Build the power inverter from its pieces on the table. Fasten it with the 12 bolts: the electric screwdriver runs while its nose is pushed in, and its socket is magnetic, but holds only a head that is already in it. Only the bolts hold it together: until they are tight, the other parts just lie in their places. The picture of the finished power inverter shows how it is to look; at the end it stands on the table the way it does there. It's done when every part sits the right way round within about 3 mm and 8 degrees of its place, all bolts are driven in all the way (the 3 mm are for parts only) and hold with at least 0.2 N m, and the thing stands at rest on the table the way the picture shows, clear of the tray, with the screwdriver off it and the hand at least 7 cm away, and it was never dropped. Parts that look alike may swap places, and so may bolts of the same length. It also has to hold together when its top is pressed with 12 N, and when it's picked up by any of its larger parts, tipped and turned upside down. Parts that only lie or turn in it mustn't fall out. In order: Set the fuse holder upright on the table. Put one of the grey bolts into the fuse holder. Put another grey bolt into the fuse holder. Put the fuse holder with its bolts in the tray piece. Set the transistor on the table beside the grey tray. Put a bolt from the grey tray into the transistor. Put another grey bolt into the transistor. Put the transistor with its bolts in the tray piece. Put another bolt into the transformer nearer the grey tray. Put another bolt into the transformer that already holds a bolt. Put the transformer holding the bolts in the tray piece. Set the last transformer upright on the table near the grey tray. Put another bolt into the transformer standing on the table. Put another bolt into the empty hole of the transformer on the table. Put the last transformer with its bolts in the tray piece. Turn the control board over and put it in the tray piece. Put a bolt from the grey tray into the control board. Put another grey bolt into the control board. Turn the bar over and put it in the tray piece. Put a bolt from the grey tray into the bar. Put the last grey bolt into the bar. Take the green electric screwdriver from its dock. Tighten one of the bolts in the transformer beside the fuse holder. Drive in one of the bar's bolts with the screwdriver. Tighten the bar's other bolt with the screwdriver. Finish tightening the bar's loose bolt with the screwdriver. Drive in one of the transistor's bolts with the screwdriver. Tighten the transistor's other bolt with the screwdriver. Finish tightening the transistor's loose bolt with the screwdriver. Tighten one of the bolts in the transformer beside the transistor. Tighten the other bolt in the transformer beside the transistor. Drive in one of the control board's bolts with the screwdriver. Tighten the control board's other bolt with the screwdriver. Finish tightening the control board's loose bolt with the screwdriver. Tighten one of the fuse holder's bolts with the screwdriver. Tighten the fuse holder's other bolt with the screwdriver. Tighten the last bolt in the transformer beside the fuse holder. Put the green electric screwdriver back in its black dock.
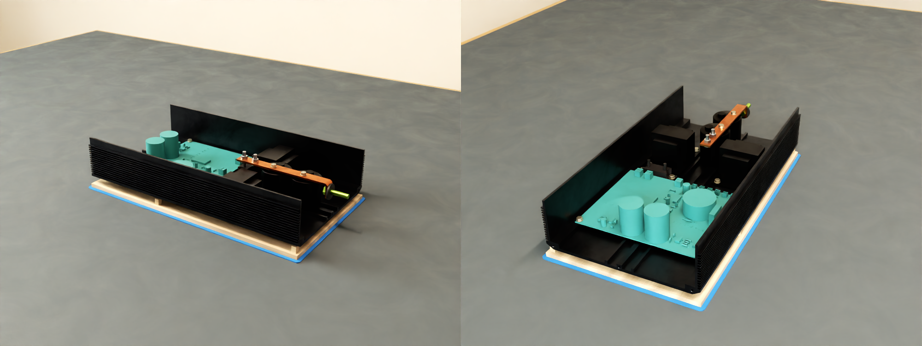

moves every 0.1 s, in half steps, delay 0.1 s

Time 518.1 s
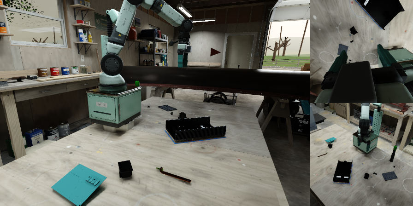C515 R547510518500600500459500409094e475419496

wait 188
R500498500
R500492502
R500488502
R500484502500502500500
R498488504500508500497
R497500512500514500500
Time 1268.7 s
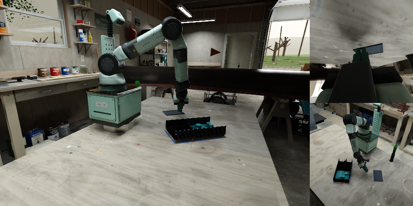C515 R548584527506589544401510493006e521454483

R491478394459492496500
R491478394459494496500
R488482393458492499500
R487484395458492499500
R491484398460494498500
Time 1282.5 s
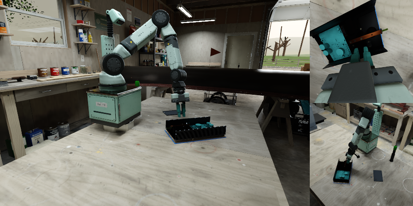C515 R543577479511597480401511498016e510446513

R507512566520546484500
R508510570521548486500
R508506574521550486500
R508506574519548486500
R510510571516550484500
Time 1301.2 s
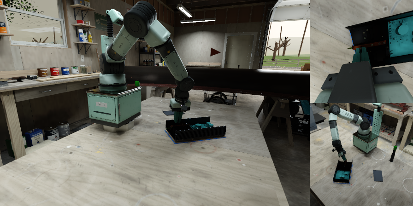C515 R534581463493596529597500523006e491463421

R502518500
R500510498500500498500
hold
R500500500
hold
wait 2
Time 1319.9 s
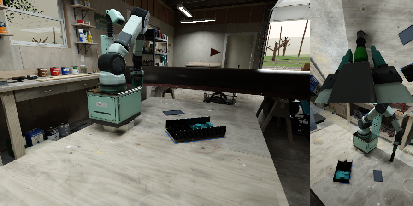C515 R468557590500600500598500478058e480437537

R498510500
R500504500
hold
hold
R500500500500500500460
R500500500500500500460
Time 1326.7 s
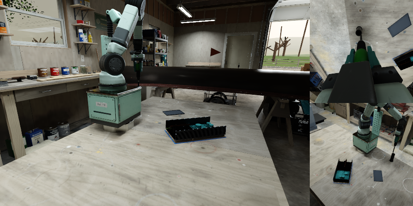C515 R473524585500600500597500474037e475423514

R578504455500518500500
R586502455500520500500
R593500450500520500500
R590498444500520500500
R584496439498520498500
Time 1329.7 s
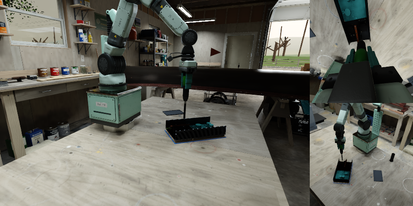C515 R543537459500600500527500404037e484426464

R498564504
R501546506
R502530504
R502516502
R502508500
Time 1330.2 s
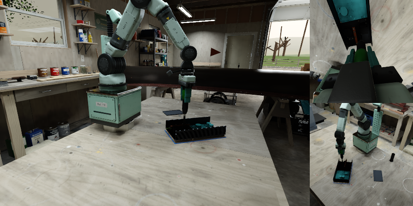C515 R544551460500600500526500403037e491431462

hold
hold
hold
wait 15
R500502500
R500506500
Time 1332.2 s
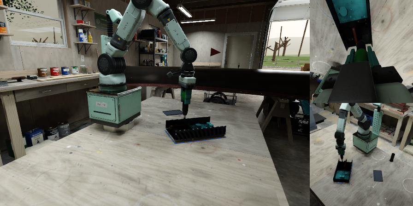C515 R544552460500600500526500403037e492431462

R498508498
R500508498
hold
R500502500
hold
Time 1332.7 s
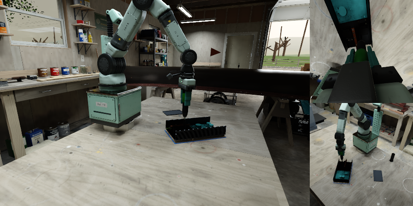C515 R544554459500600500526500403037e493432462

hold
hold
hold
hold
hold
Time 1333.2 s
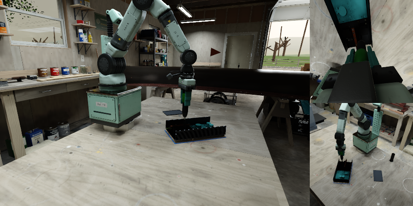C515 R544554459500600500526500403037e493432462

R500504500
R500510500
R500512500
hold
hold
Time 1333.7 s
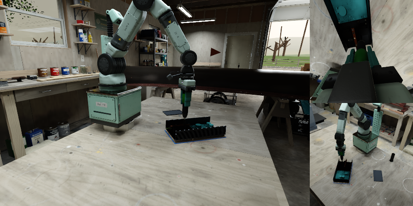C515 R544555459500600500526500403037e494432461

R498508500
hold
R500508500
R500508500
hold
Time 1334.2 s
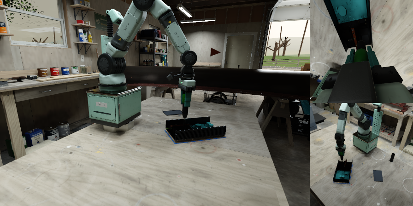C515 R544555459500600500526500403037e494433461

R498510500
hold
hold
hold
hold
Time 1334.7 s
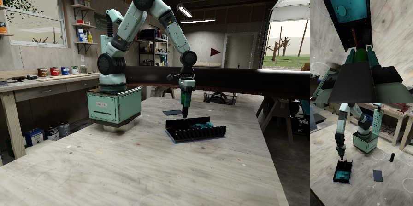C515 R544555459500600500526500403037e494433461

hold
hold
R500510500
hold
hold
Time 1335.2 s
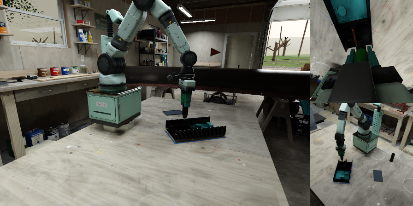C515 R544556459499600500526501403037e494433461

hold
hold
hold
hold
R498510500
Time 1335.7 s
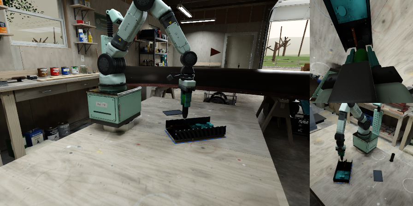C515 R544556459499600500526500403037e494433461

hold
hold
hold
hold
hold
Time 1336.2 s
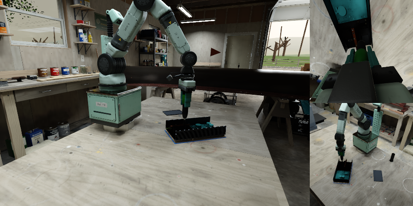C515 R544556459500600500526500403037e494433461

hold
hold
hold
R500510500
hold
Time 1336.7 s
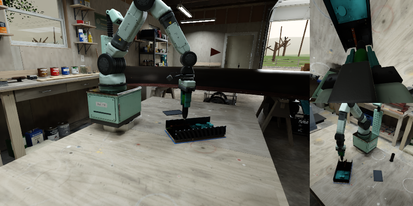C515 R544556459500600500526500403037e494433461

hold
hold
hold
hold
hold
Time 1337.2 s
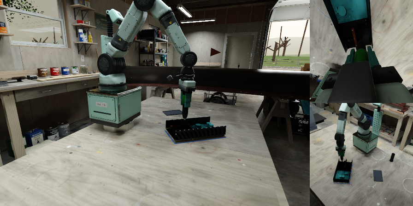C515 R544556459499600500526500404037e494433461

hold
hold
Re513500523
hold
hold
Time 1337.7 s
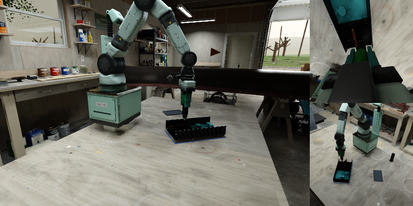C515 R544556459500600501526501404037e495433463

hold
hold
R498504500
R498498502
R498484502
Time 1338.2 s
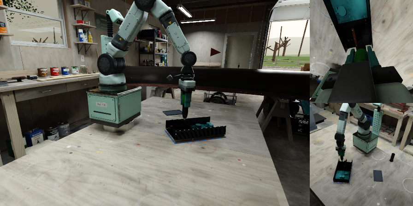C515 R544555459500600500526500403037e495432465

R500466500
R500444500
R500428502
R499426512
R496440521
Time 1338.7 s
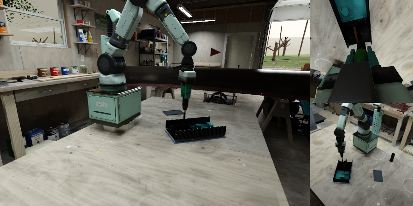C515 R543541461500600500526500403037e485426468

R495464527
R495492529
R497512525
R500524516
R499524508
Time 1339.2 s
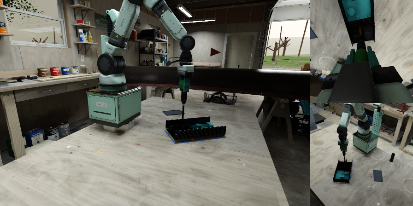C515 R542540467500600500526500403037e484424471

R501516506
R500506504
hold
hold
R500498498
hold
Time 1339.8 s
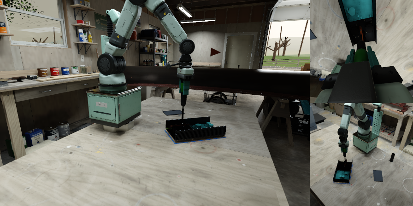C515 R542542468500600500526500403037e486425471

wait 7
R500500500
R500504498
R500506498
R500506498
R500506500
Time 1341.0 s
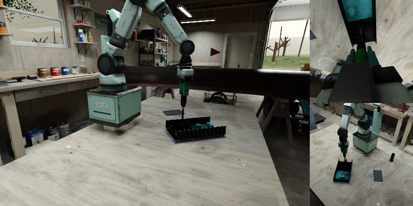C515 R542543467500600500526500403037e487426470

hold
hold
hold
hold
hold
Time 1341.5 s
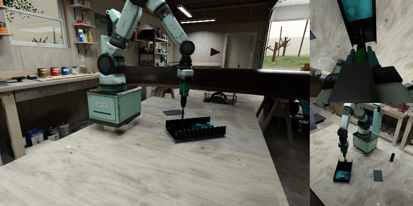C515 R542544467500600500526500403037e487426470

hold
hold
R498502500
R500506500
R500510500
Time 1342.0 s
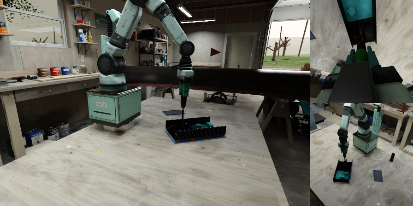C515 R542544467500600500526500403037e487426470

R500510500
hold
R498508500
hold
R500508500
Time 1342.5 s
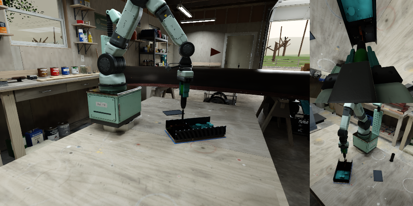C515 R542545467500600500526500403037e488426470

R500508500
hold
R498510500
hold
hold
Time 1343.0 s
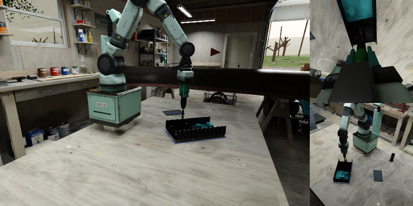C515 R542545467500600500526500403037e488426470

hold
hold
hold
hold
hold
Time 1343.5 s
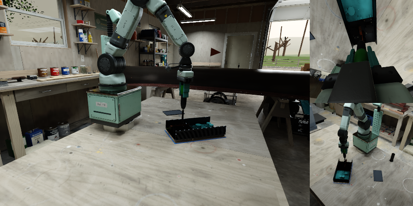C515 R542545467500600500526500403037e488426470

hold
hold
hold
hold
R498508500
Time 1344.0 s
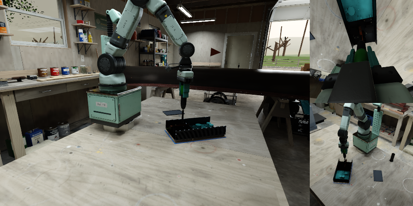C515 R542546467500600500526500403037e488426470

hold
hold
R500502500
R498494500
R498488502
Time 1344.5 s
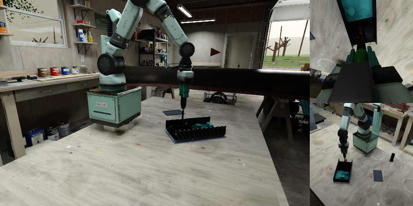C515 R542545467500600500526500403037e487426470

R498484502
R500482502500500500500
hold
hold
hold
